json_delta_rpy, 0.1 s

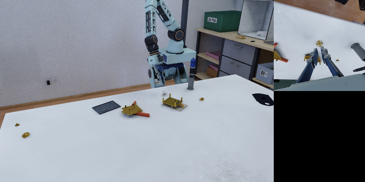R 377 -294 92, 40 12 -91, -44 90 -8, 15. Base. Camera 1581 -925 663, -85 32 -43, 36 93 -1

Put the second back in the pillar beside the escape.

{"arm": {"position": {"x": 2.4, "y": 0.3, "z": -6.3}, "rotation": {"roll": 1.2, "pitch": -0.2, "yaw": -2.8}}}
